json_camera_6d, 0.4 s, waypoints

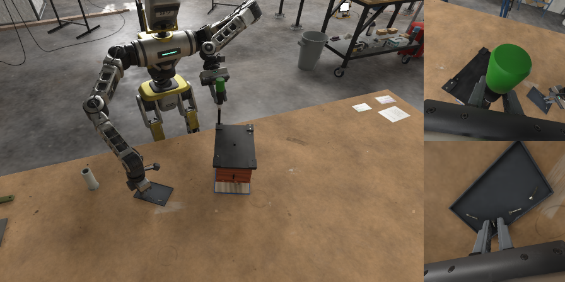R -297 228 1107, 0 71 71, 69 51 -51, 13. L 34 -169 1032, 25 96 -10, -95 22 -22, 29. Base. Camera 960, 0 -71 -71
{"right": {"position": [-0.297, 0.228, 1.107], "rotation": [0.725, -0.488, 0.487, 0.689, 0.511, -0.514], "gripper": 0.013}, "left": {"position": [0.034, -0.169, 1.032], "rotation": [0.193, -0.152, -0.969, -0.949, 0.223, -0.224], "gripper": 0.029}, "base": [0.000, 0.000, 0.000]}

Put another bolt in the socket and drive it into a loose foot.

{"right": {"position": [-0.296, 0.222, 1.110], "rotation": [0.724, -0.487, 0.488, 0.690, 0.511, -0.514], "gripper": 0.009}, "left": {"position": [0.034, -0.167, 1.035], "rotation": [0.194, -0.152, -0.969, -0.949, 0.223, -0.225], "gripper": 0.000}, "base": [0.000, 0.000, 0.000]}
